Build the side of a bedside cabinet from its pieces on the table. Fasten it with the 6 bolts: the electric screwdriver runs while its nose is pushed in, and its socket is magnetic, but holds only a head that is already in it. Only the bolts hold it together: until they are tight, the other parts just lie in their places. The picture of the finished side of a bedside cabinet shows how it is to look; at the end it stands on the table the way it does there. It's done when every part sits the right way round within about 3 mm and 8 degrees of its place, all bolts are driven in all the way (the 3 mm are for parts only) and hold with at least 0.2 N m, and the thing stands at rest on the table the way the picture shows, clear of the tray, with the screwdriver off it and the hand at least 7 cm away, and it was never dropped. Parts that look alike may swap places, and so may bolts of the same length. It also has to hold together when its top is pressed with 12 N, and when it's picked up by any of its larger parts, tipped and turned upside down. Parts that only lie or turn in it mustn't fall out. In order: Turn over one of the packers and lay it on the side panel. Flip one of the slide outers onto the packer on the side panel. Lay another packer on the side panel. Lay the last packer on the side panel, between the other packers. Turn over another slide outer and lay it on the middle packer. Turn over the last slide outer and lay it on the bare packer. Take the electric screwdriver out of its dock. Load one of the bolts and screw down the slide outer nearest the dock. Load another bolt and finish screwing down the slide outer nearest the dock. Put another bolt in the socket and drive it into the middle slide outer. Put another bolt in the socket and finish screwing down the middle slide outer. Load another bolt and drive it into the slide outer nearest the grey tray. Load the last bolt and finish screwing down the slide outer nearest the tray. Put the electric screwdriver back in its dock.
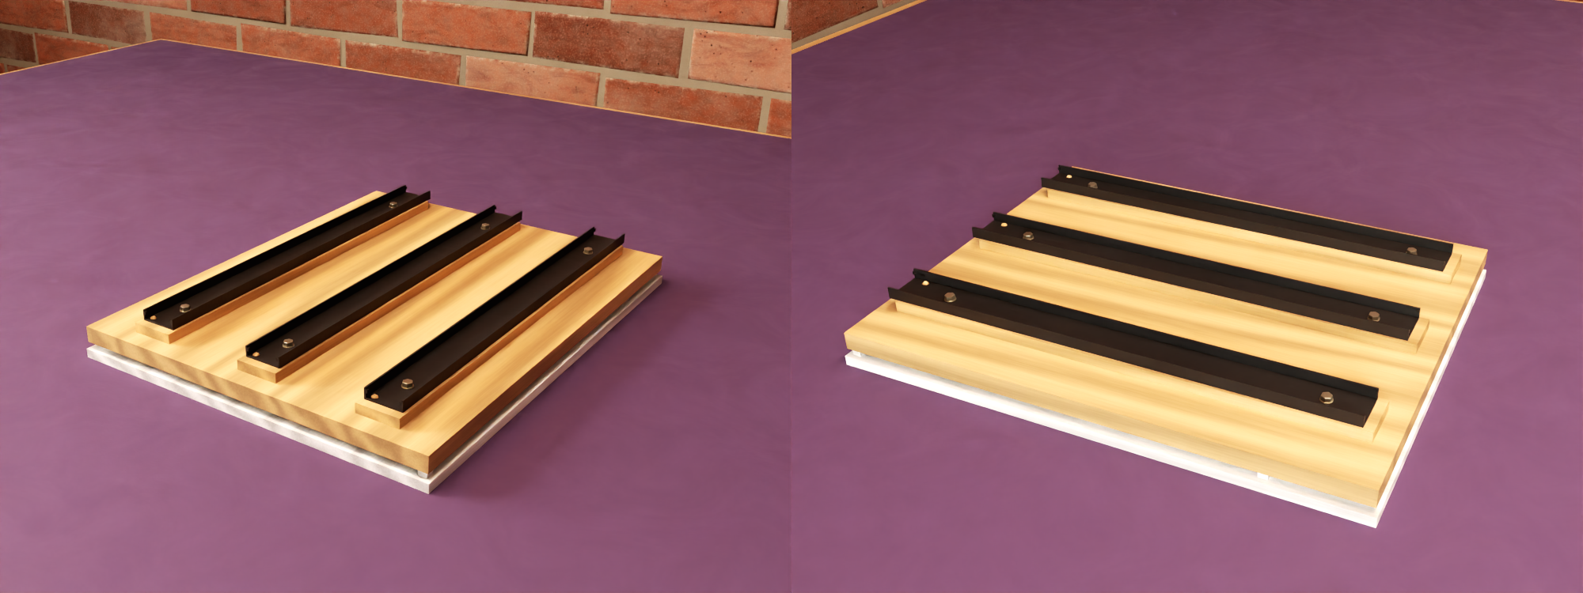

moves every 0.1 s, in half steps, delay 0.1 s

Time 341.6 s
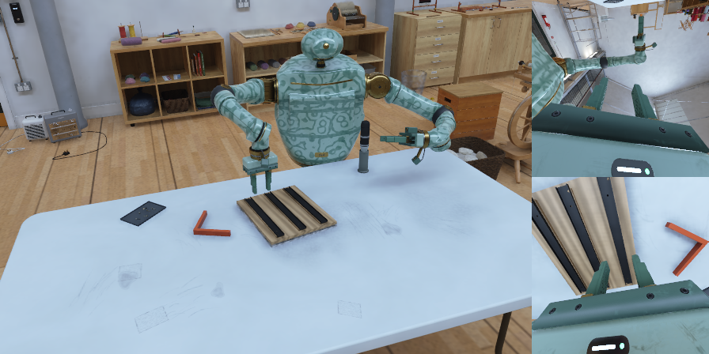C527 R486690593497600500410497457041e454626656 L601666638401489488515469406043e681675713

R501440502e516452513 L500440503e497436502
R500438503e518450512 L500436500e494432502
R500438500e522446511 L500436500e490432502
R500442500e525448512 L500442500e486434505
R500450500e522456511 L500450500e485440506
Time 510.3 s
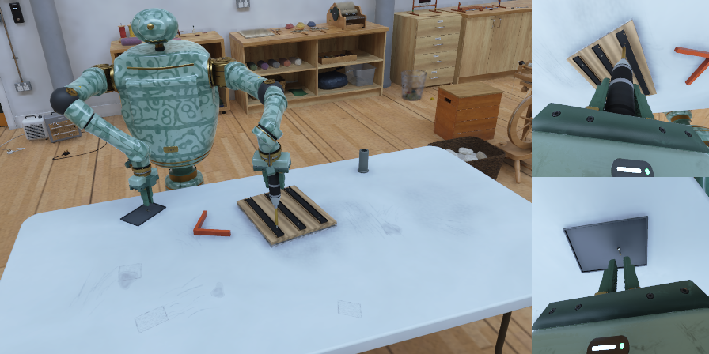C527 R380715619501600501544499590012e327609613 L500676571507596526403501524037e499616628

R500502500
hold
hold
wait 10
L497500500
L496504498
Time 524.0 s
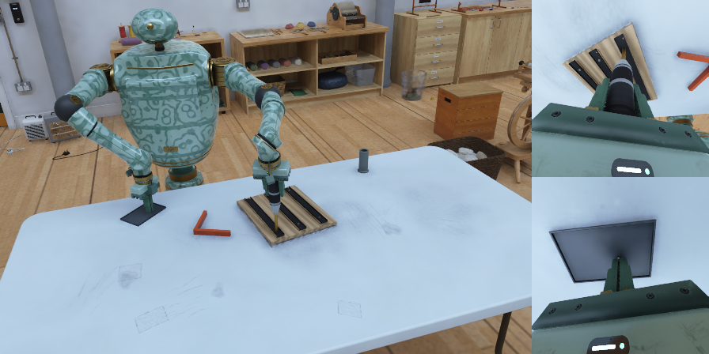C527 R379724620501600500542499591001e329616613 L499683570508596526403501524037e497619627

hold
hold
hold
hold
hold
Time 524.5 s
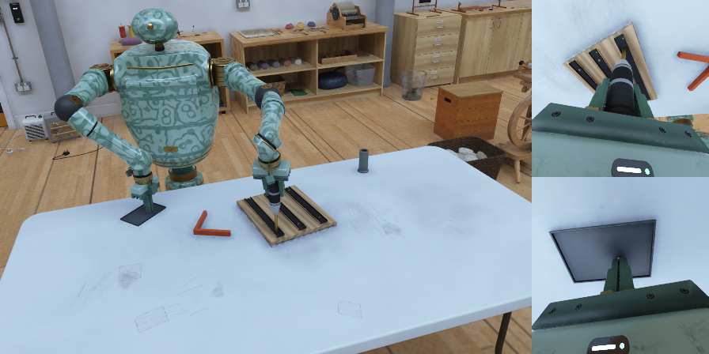C527 R379724620501600500542499591001e329616613 L499683570508596526403501524037e497619627

hold
hold
hold
hold
hold
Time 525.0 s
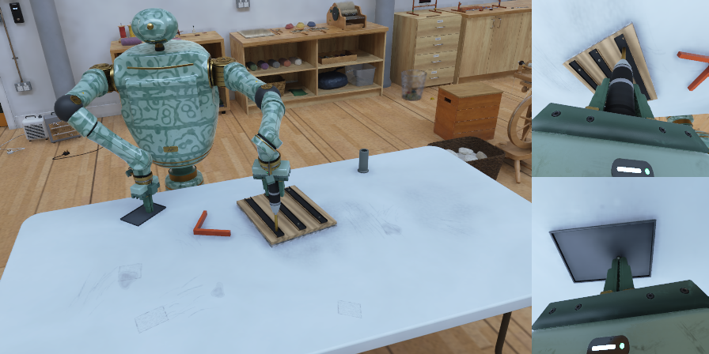C527 R379724620501600500542499591001e329616613 L499683570508596526403501524037e497619627

hold
hold
hold
hold
R500500500 L500504500
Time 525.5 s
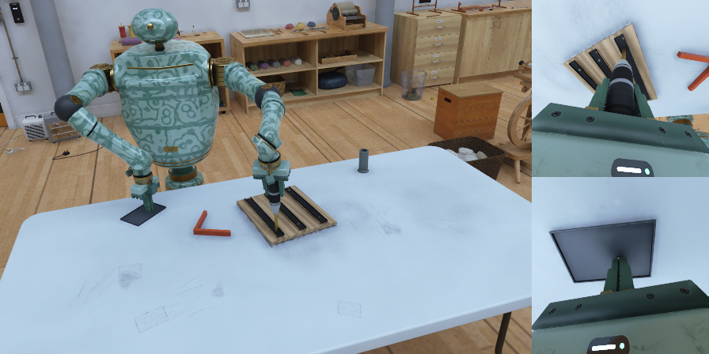C527 R379724620501600500542499591001e329616613 L499683570508596526403501524037e497619627

R502492499 L500496500
R506482498500508497500 L500486503
R518472497500522493500 L499474506500500503500
R529468497502538489500 L492458510501500504500
R541470496503556483500 L478448525502500510500
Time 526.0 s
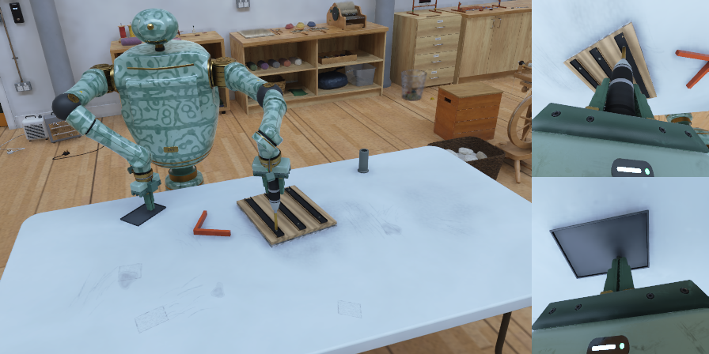C527 R382719619504600500552497586001e328614613 L499679570506596526403500524037e498618627

R549476493505570479500 L461454542503500518500
R552480490507574478500 L442466560504500527500
R553484492511574478500 L431476573506500533500
R554484494513574476500 L425482577505500535500
R554484494516572477500 L422486577504500537500
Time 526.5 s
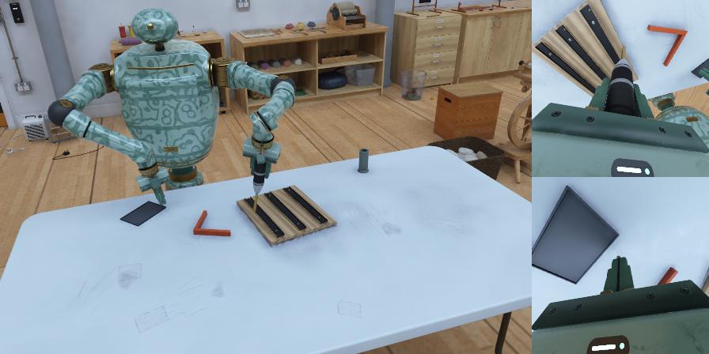C527 R396713616522597499591479536001e322620615 L486670584486595528405479524037e510615637

R554484494520572476500 L423490578504498537500
R553486492522572475500 L425492577504498534500
R553486492524570476500 L432496574503500532500
R556486493527568476500 L443498565502500530500
R556488493532568475500 L459498546502500523500
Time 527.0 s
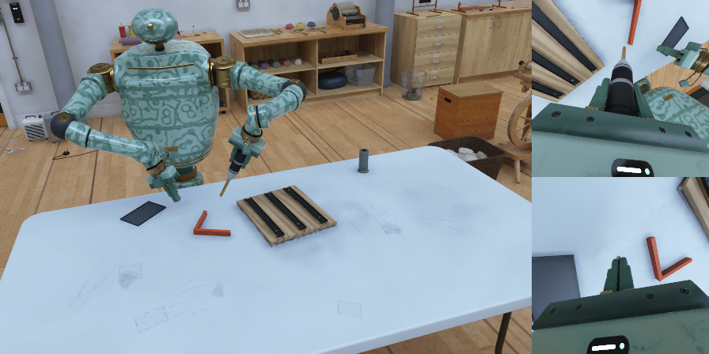C527 R410709612541591497585460466001e319632617 L466669604458586530416451524037e520623651

R555490491533566474500 L474500526502500513500
R552492490536564475500 L486500512
R553492492538562474500
R553492492540562474500
R553492492542560476500 L501496502500500503500
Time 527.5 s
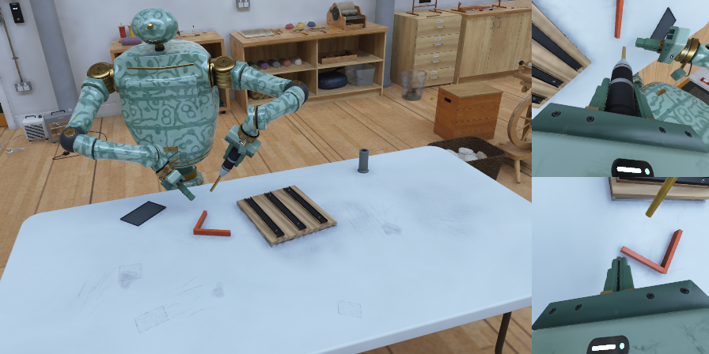C527 R424707609559581496538468414001e321648623 L461669609451582530420444523037e522625656

R551494493542554476500
R544496493538546478500
R534498496529534482500
R520498498518522490500
R509498499507510495500
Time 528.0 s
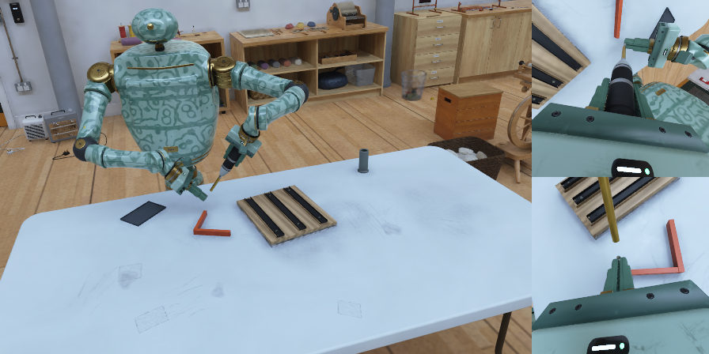C527 R435707608570571494495497400001e327661631 L461669609450581530421443523037e523625656

hold
hold
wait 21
L498498501
L494506502
L492516503
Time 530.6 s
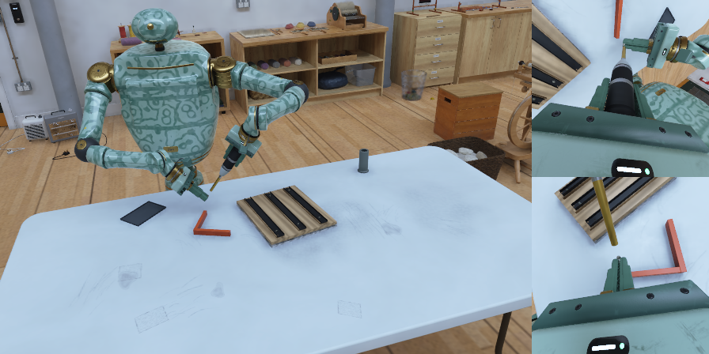C527 R436707607571570494492499400001e327662632 L461669609450581530421443523037e522625656

L492518503
L492512503
R500498503 L494506502
hold
R498498501
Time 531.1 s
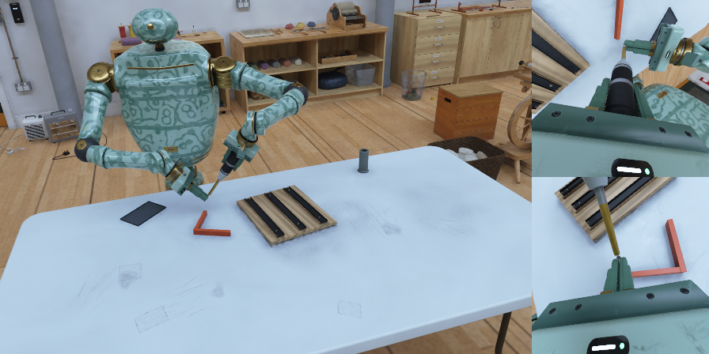C527 R436706608571570494492499400001e327662632 L459674609450581530421443523037e522627655

hold
hold
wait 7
L498498501493508500500
L497500502484522501500
L497502502480530502500
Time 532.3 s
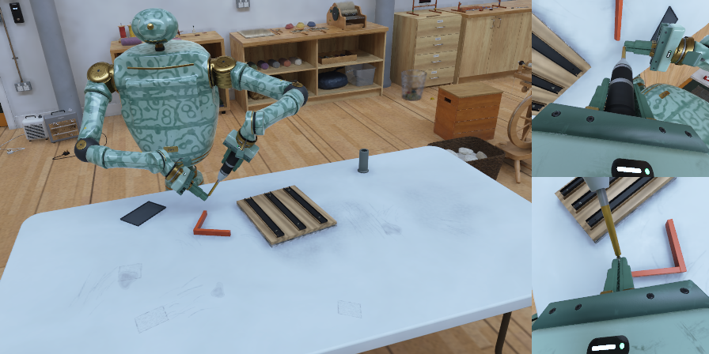C527 R435706608571570494492499400001e327662632 L459674609452583529422444529037e522627655

L498504501480530502500
L500504500478530503500
L502504499478530503500
L501500502491512501500
L497496507509488499500
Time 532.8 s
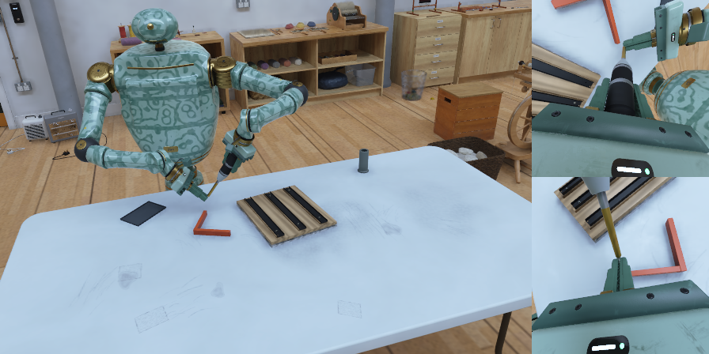C527 R435707608571571494492499400001e327662632 L459675609458587525436451559037e522626655

L495496506520474498500
L493496505523470498500
L494496502523468498500
L494496499523468498500
L496496498523470498500
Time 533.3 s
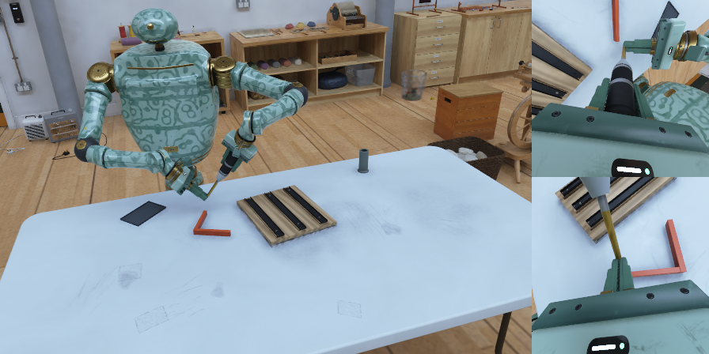C527 R435706608571570494492499400001e327662632 L458675610452583529423444531037e522627655

L499498498523470498500
L498498501520468498500
L498496504520468498500
L497496502520470498500
L496498501522470497500
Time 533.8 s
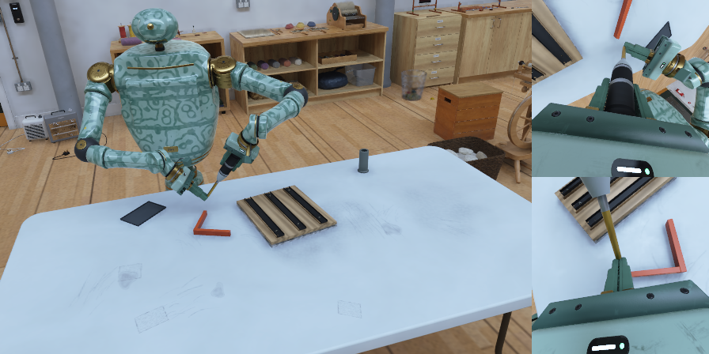C527 R435706608571570494492499400001e327662632 L458674610444577531418443495037e522629656

L497498500522468497500
L498496501520468498500
L498498501520470498500
L497498500522470497500
L497498500523468498500
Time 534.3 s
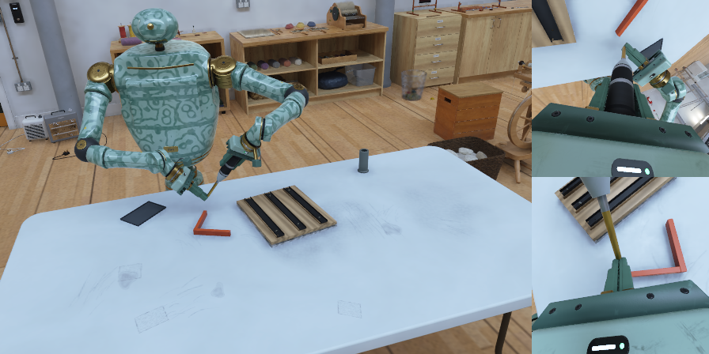C527 R435707608571570494492499400001e327662632 L457674609436572529424448461037e523630658

L497498500520470498500
L498498501513480498500
L498498501506490498500
hold
hold
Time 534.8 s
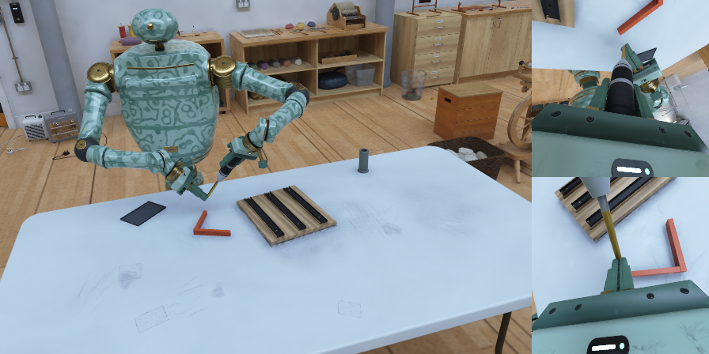C527 R435707608571570494492499400001e327662632 L456674609432569526433456440037e524631661

Le497512502
hold
hold
hold
hold
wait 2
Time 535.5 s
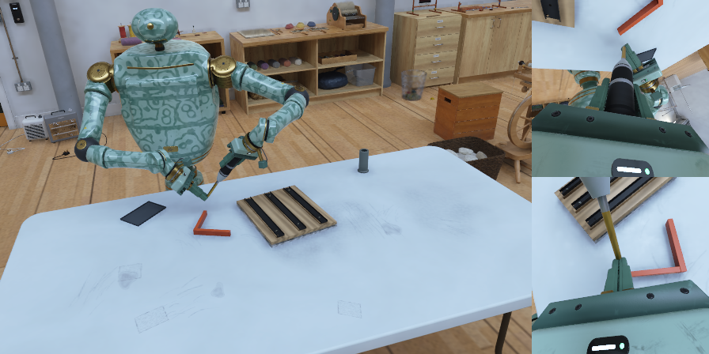C527 R435707608571570494492499400000e327662632 L457674609432568526433456440037e523632661

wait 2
R501500502500500500514
R501500502500500500513
R498500501
R494496502 L501494502
R488490504 L503490500
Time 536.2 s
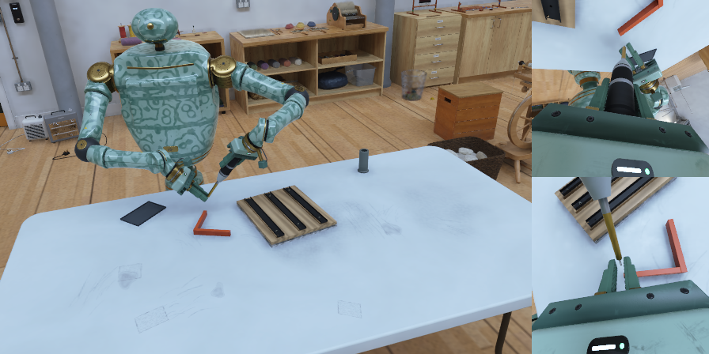C527 R436707608571570494492499400013e327662632 L456674609432569526433456440037e523632661

R475478503 L508484501
R460464506 L513478501500502500500
R443454506 L519474506494508495500
R430448505 L522476511489516488500
R425450504 L528482519482528478500
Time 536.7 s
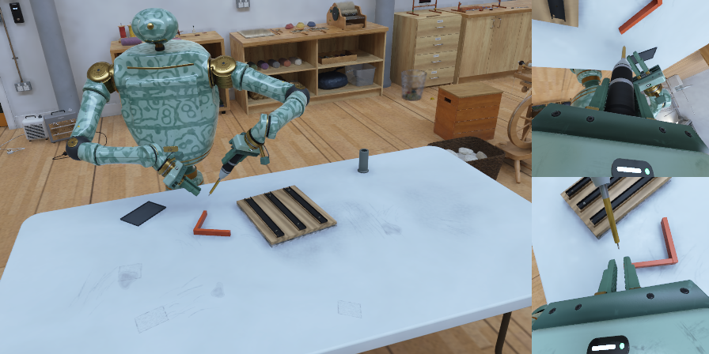C527 R427699608571570493492499400013e318659632 L459670609434571526431456443037e524630662

R426456503 L530490525477540470500
R441466502 L531498530475548464500
R460478501 L533498530478554462500
R478488501 L535500529482556461500
L535500529485556462500
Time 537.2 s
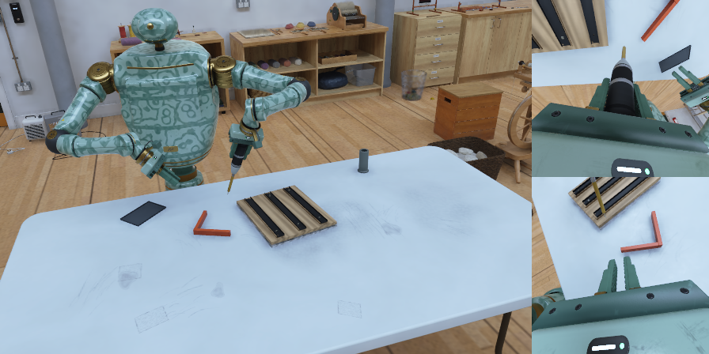C527 R410689609571570493492499400013e302652633 L468668616468590529406473482037e525623660

R498500501 L528506527490550468500
L522514521494540475500
L514522512497526482500
L506524505499514491500
L502520503
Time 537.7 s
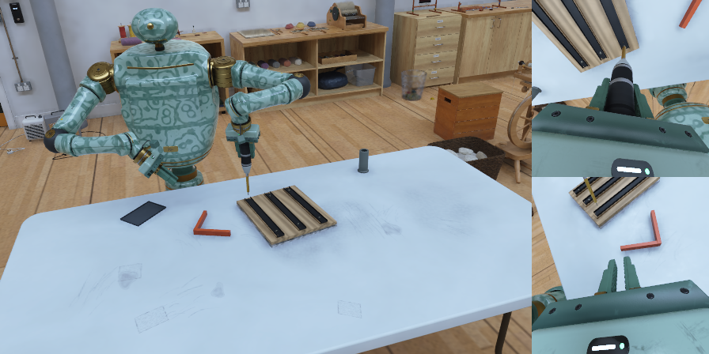C527 R409689609571570494492499400013e301652633 L475672622506596526402500522037e524619657

L500510503
L500502503
hold
L500498500
hold
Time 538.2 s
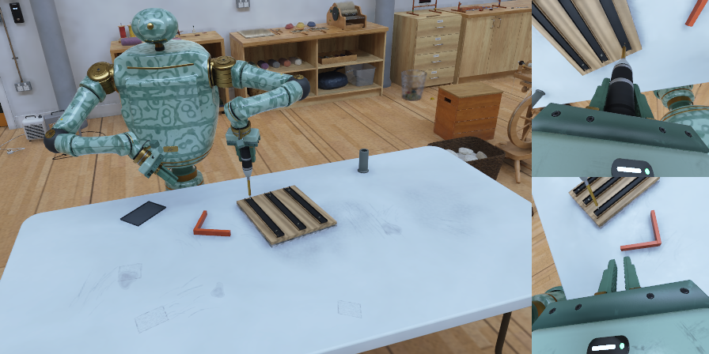C527 R409689609571570494492499400013e301652633 L475675622507596526403501524037e524621657

hold
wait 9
L497502500
L497506500
L497506500
L498504501
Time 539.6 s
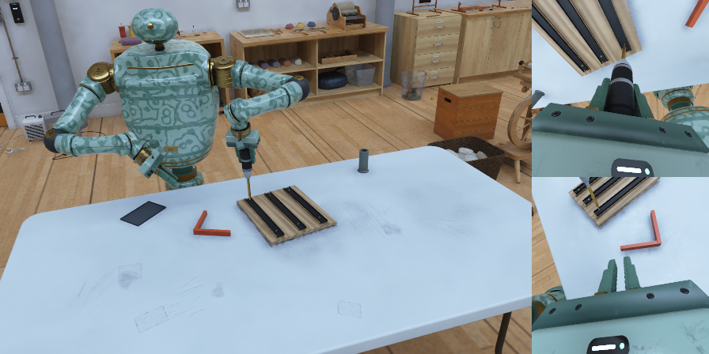C527 R409689609571570494492499400013e301652633 L475677622507596526403501524037e524621657

L500502500
L500500500
L500500500
L500502500
hold
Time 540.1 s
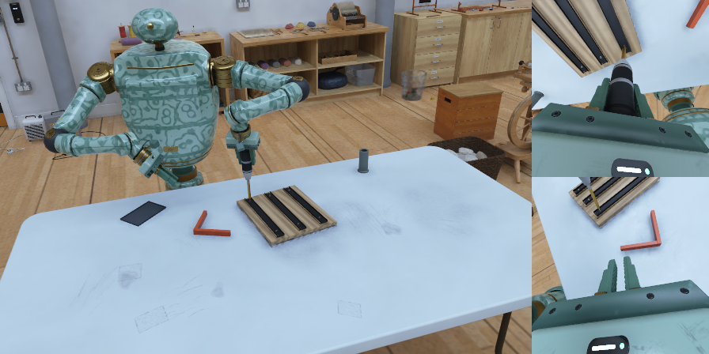C527 R409689609571570494492499400013e301652633 L475678622507596526403501524037e524622657

hold
hold
hold
hold
hold
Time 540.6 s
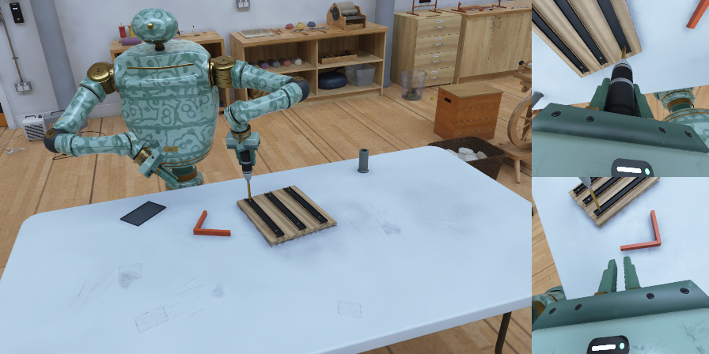C527 R409689609571570494492499400013e301652633 L475679622507596526403501524037e524622657

hold
hold
hold
hold
hold
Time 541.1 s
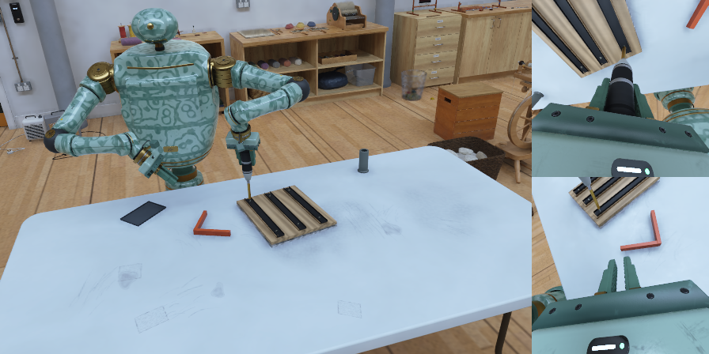C527 R409689609571570494492499400013e301652633 L475679622507596526403501524037e524622657

L498500501
L498502501
L498504501
L498506501
L500506500
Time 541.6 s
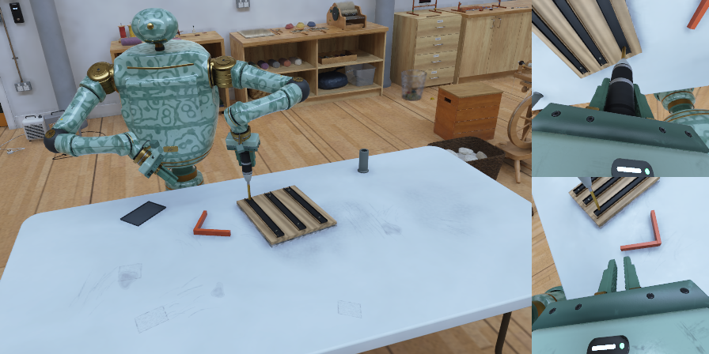C527 R409689609571570494492499400013e301652633 L475680622507596526403501524037e524622657

L501506502
L500508503
L498504501
hold
L500504500
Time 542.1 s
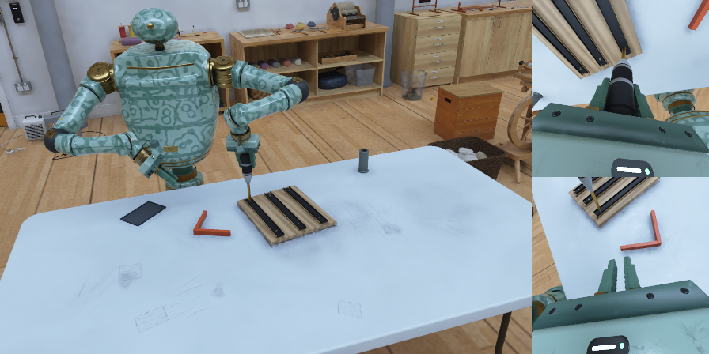C527 R409689609571570494492499400013e301652633 L475681622508596526403501524037e523623657

L501506502
hold
hold
R500498500 L500504503
hold
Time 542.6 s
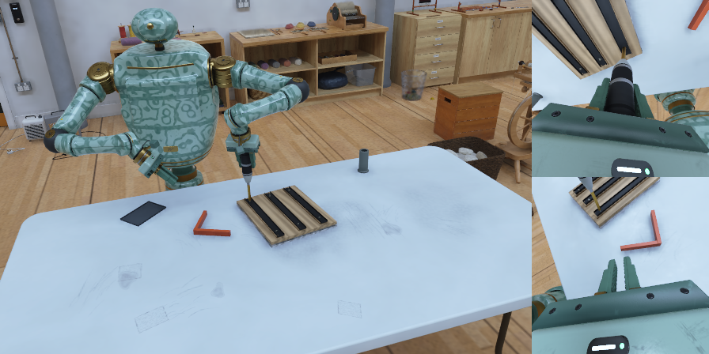C527 R409689609571570494492499400013e301652633 L475681622508596526403501524037e523623657

L501506502
hold
hold
hold
hold
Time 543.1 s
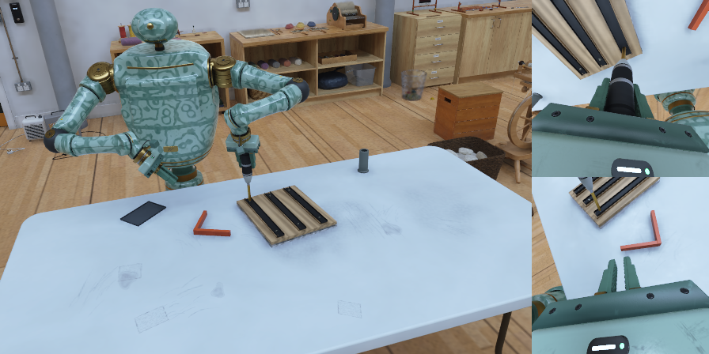C527 R409689609571570494492499400013e301652633 L475681622507596526403501524037e523623657

L500506503
hold
hold
hold
L501506502
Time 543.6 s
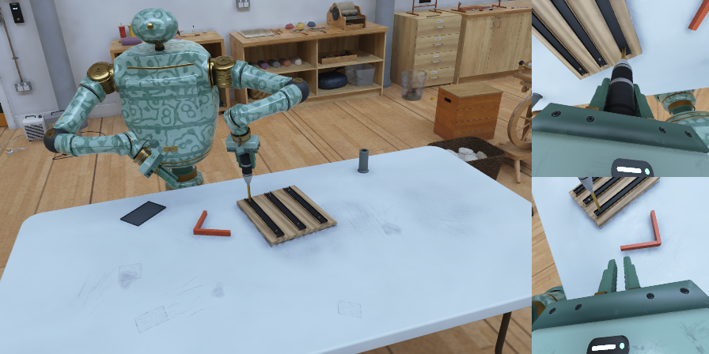C527 R409689609571570494492499400013e301652633 L475681622508596525403501524037e523623657

hold
hold
hold
hold
hold
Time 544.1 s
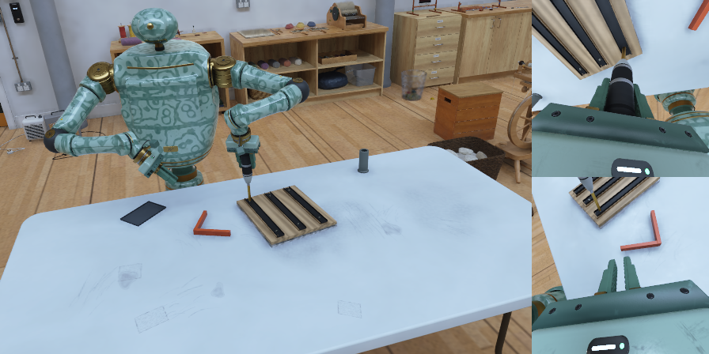C527 R409689609571570494492499400013e301652633 L475682622507596526403501524037e523623657

L500506503
hold
hold
L501506502
hold
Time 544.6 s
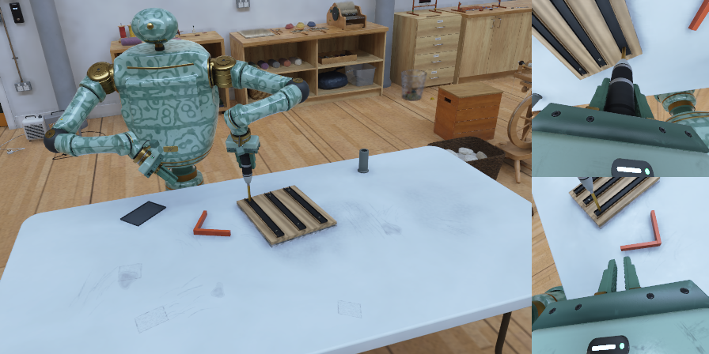C527 R409689609571570494492499400013e301652633 L475682622508596525403501524037e523623657

hold
hold
hold
L501506502
hold
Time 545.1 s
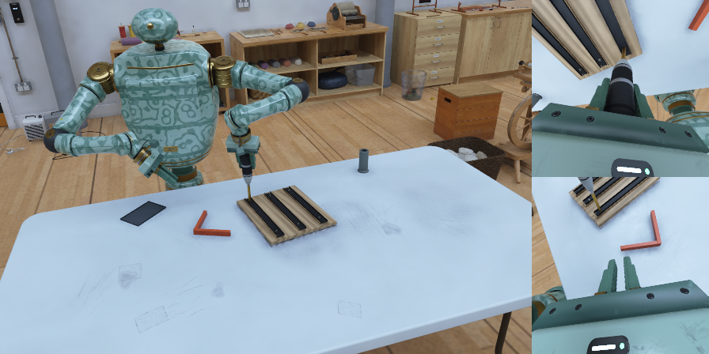C527 R409689609571570494492499400013e301652633 L475682622507596526403501524037e523623657

hold
L500506503
hold
hold
L501506502
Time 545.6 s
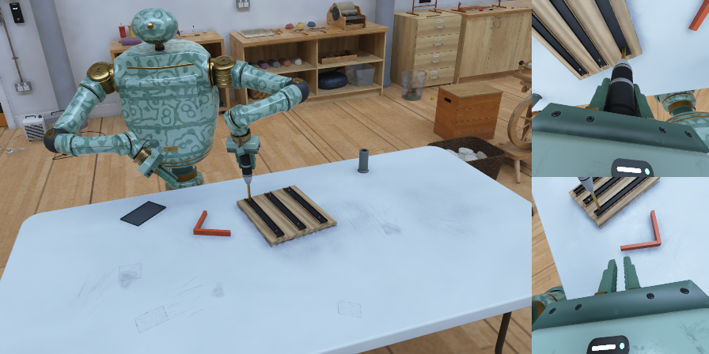C527 R409689609571570494492499400013e301652633 L475682622508596525403501524037e523623657

hold
hold
hold
L500506503
hold
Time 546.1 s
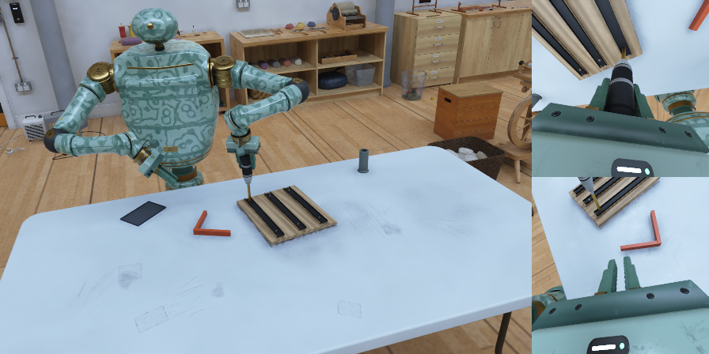C527 R409689609571570494492499400013e301652633 L475682622507596526403501524037e523623657

L501506502
hold
hold
hold
hold
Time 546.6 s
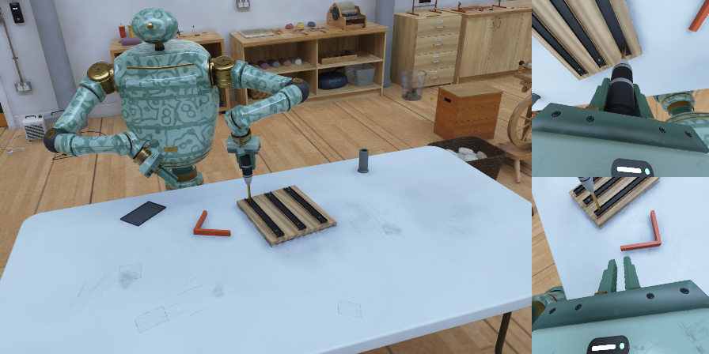C527 R409689609571570494492499400013e301652633 L475683622507596526403501524037e523624657

hold
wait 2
L498506501
hold
hold
L501506502
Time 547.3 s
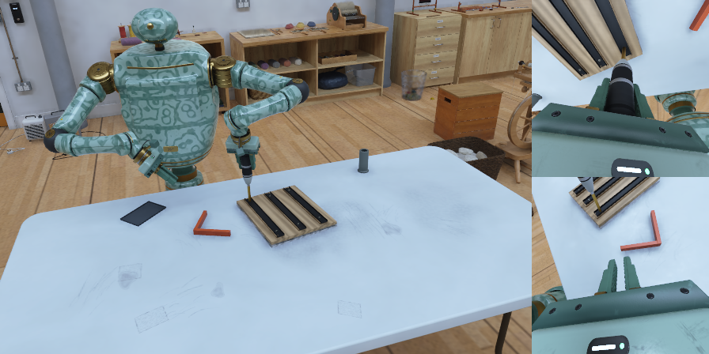C527 R409689609571570494492499400013e301652633 L475683622508596526403501524037e523624657

hold
hold
hold
hold
hold
